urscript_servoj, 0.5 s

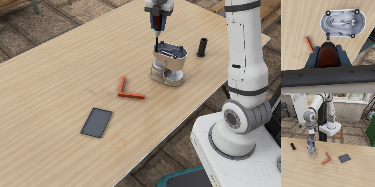R joints 77 21 95 -1 63 49, 177 -517 1081, -1 -1 -100, -81 59 0, 37. Torso joints 505. Base. Camera 508 372 1679, -19 -65 -74, -96 27 1
servoj([1.3402, 0.3733, 1.6576, -0.0094, 1.1062, 0.8635])
rq_move(169)
set_torso([0.505])
set_base([0.000, 0.000, 0.0000])

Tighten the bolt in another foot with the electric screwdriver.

servoj([1.3398, 0.3766, 1.6597, -0.0101, 1.1030, 0.8644])
rq_move(254)
set_base([0.000, 0.000, 0.0002])
